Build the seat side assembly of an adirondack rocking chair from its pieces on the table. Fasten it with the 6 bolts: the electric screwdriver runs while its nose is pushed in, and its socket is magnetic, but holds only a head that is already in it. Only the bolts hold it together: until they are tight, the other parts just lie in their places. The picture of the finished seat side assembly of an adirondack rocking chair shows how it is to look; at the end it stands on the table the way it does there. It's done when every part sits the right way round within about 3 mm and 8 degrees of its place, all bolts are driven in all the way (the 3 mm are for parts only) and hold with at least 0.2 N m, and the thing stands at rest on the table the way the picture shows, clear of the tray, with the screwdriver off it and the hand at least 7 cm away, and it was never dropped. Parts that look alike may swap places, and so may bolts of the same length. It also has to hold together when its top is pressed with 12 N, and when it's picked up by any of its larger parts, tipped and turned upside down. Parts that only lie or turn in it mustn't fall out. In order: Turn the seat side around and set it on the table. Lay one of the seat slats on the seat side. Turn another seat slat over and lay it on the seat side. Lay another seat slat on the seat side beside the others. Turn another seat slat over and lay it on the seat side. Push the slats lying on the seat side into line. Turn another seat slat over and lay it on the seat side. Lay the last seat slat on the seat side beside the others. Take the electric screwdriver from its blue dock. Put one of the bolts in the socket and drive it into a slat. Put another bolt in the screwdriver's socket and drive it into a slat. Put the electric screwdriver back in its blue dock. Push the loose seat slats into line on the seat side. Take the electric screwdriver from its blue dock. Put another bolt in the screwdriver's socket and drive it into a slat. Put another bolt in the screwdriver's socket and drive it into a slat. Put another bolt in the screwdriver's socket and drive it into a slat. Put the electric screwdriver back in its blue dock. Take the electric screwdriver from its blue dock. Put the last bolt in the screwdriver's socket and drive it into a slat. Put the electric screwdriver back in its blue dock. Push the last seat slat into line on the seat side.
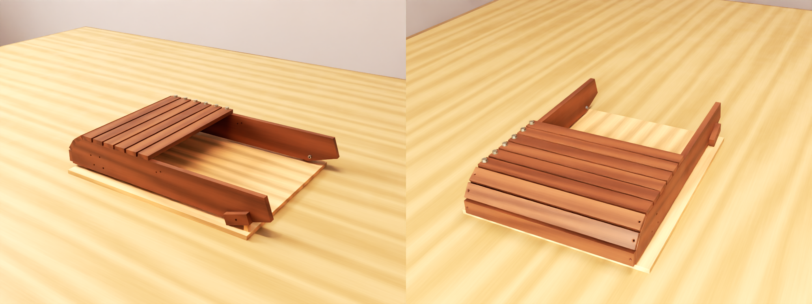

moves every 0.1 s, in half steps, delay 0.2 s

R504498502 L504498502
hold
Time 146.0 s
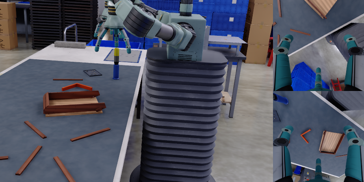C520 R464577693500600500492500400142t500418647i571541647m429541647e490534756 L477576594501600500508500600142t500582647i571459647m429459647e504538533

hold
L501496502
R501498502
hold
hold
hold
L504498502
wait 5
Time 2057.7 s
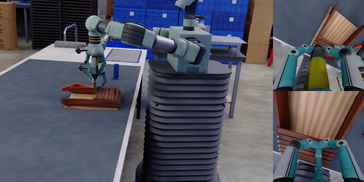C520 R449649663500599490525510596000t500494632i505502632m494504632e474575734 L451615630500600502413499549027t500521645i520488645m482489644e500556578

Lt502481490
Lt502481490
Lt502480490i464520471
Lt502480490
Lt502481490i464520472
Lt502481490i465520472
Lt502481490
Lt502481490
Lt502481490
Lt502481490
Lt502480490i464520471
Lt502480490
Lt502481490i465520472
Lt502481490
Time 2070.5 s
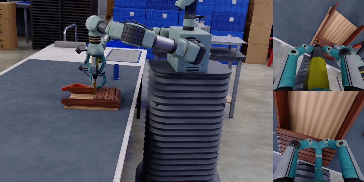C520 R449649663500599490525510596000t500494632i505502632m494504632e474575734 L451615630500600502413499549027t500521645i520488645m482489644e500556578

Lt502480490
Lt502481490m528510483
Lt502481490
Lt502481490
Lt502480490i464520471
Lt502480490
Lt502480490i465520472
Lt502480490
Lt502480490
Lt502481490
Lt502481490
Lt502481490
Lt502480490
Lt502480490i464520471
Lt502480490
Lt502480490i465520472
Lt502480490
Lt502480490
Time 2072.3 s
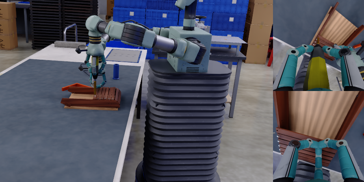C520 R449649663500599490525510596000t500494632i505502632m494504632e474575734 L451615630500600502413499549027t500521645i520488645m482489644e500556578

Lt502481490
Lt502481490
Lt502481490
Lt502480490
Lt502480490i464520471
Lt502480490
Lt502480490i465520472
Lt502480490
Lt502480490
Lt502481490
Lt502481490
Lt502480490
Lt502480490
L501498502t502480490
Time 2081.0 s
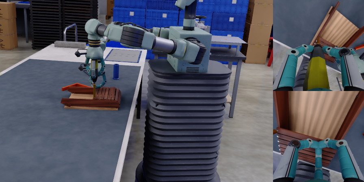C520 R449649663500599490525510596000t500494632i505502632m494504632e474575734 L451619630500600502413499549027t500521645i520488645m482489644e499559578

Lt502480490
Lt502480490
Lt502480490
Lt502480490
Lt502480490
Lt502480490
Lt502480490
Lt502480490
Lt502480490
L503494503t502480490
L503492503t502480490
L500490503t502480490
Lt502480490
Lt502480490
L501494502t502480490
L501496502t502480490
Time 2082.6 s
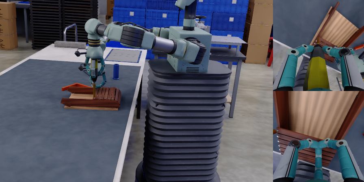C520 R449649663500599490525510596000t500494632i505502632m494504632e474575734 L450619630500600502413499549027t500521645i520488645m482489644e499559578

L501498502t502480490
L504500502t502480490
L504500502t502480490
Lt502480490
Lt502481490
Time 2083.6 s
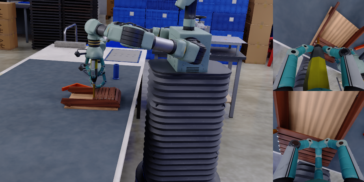C520 R449649663500599490525510596000t500494632i505502632m494504632e474575734 L450619631500600502413499549027t500521645i520488645m482489644e499559578

Lt502480490
Lt502480490
Lt502480489i465520472
Lt502480490
Lt502480490
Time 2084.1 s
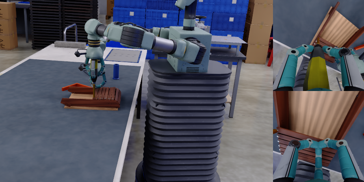C520 R449649663500599490525510596000t500494632i505502632m494504632e474575734 L450619630500600502413499549027t500521645i520488645m482489644e499559578

Lt502480490
Lt502480490
Lt502480490
Lt502480490
Lt502480490
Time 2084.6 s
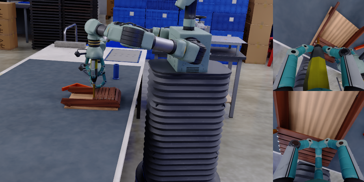C520 R449649663500599490525510596000t500494632i505502632m494504632e474575734 L450619630500600502413499549027t500521645i520488645m482489644e499559578

Lt502480490
Lt502480490
Lt502480490
Lt502480490
Lt502480490
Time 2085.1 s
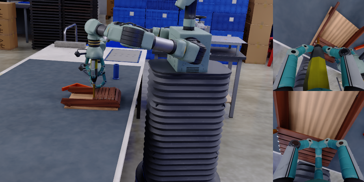C520 R449649663500599490525510596000t500494632i505502632m494504632e474575734 L450619630500600502413499549027t500521645i520488645m482489644e499559578

Lt502480490
Lt502480490
Lt502480490
Lt502480490
Lt502480490
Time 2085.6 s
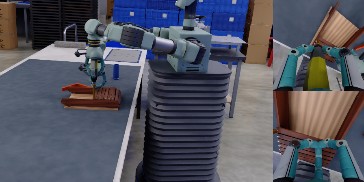C520 R449649663500599490525510596000t500494632i505502632m494504632e474575734 L450619630500600502413499549027t500521645i520488645m482489644e499559578

Lt502480490
Lt502480490
Lt502480490
Lt502480490
Lt502480490
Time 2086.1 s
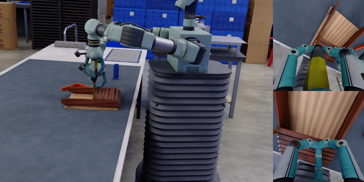C520 R449649663500599490525510596000t500494632i505502632m494504632e474575734 L450619630500600502413499549027t500521645i520488645m482489644e499559578

Lt502480490
Lt502480490
Lt502480490
Lt502480490
Lt502480490
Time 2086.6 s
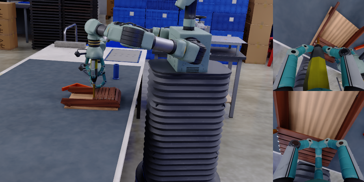C520 R449649663500599490525510596000t500494632i505502632m494504632e474575734 L450619630500600502413499549027t500521645i520488645m482489644e499559578

Lt502480490
Lt502480490
Lt502480490
Lt502480490
Lt502480490
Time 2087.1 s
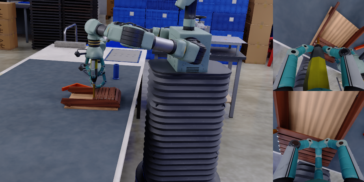C520 R449649663500599490525510596000t500494632i505502632m494504632e474575734 L450619630500600502413499549027t500521645i520488645m482489644e499559578

Lt502480490
Lt502480490
Lt502480490
Lt502480490
Lt502480490
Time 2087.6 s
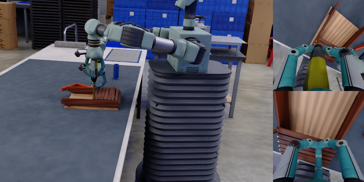C520 R449649663500599490525510596000t500494632i506502632m494504632e474575734 L450619630500600502413499549027t500521645i520488645m482489644e499559578

Lt502480490
Lt502480490
Lt502480490
Lt502480490
Lt502480490
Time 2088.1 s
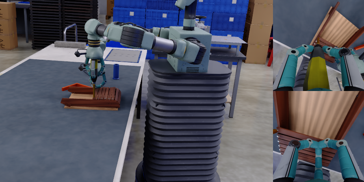C520 R449649663500599490525510596000t500494632i505502632m494504632e474575734 L450619630500600502413499549027t500521645i520488645m482489644e499559578

Lt502480490
Lt502480490
Lt502480490
Lt502480490
Lt502480490
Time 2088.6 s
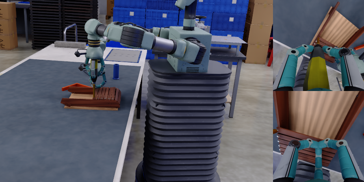C520 R449649663500599490525510596000t500494632i505502632m494504632e474575734 L450619630500600502413499549027t500521645i520488645m482489644e499559578

Lt502480490
Lt502480490
L501492502t502480490
L501490502t502480490
Lt502480490
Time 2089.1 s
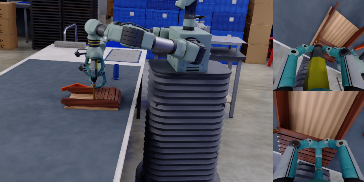C520 R449649663500599490525510596000t500494632i506502632m494504632e474575734 L450619630500600502413499549027t500521645i520488645m482489644e499559578

Lt502480490
L503494500t502480490
L503496500t502480490
L503498500t502480490
L504500502t502480490
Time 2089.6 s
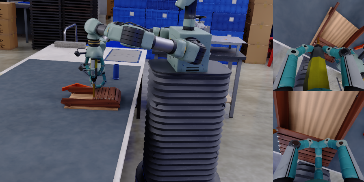C520 R449649663500599490525510596000t500494632i505502632m494504632e474575734 L450619630500600502413499549027t500521645i520488645m482489644e499559578

Lt502480490
Lt502480490
Lt502480490
Lt502480490
Lt502480490
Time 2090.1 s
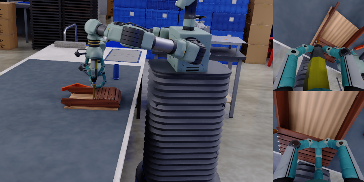C520 R449649663500599490525510596000t500494632i505502632m494504632e474575734 L450619630500600502413499549027t500521645i520488645m482489644e499559578

Lt502480490
Lt502480490
Lt502480490
Lt502480490
Lt502480490
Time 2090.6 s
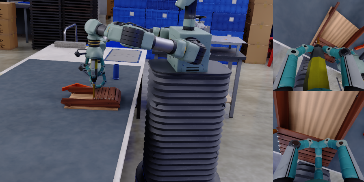C520 R449649663500599490525510596000t500494632i505502632m494504632e474575734 L450619630500600502413499549027t500521645i520488645m482489644e499559578

Lt502480490
Lt502480490
Lt502480490
Lt502480490
Lt502480490
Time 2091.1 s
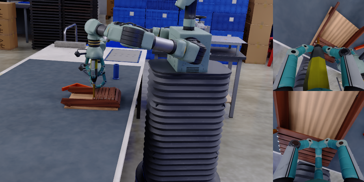C520 R449649663500599490525510596000t500494632i505502632m494504632e474575734 L450619630500600502413499549027t500521645i520488645m482489644e499559578

Lt502480490
Lt502480490
Lt502480490
Lt502480490
Lt502480490
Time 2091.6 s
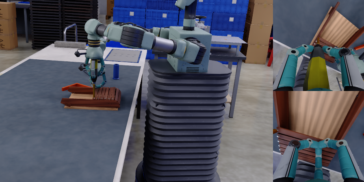C520 R449649663500599490525510596000t500494632i506502632m494504632e474575734 L450619630500600502413499549027t500521645i520488645m482489644e499559578

Lt502480490
Lt502480490m527509484
Lt502480490
Lt502480490
Lt502480490
